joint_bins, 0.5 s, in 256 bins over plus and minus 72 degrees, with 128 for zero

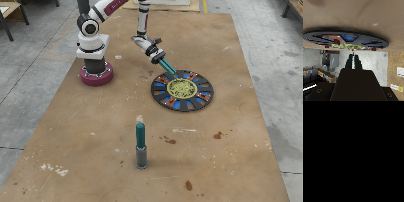R joints -32 56 132 -138 83 -15, 397 3 816, 74 -55 -39, 60 80 1, 6. Camera 385 -996 1563, -7 72 -69, 100 10 0

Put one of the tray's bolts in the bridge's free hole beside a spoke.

131 133 127 121 131 131 0
